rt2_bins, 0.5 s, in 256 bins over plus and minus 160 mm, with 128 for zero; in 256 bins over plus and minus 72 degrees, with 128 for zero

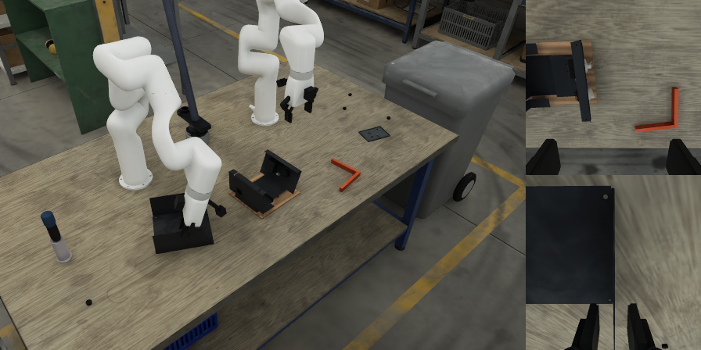R 479 -370 104, -16 -30 -94, 89 -46 -1, 26. L 438 148 292, 0 0 -100, 0 100 0, 89. Camera 1377 -847 1172, -57 50 -65, 66 75 1

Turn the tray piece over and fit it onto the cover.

0 123 118 97 128 128 128 182 128 128 128 128 128 128 0
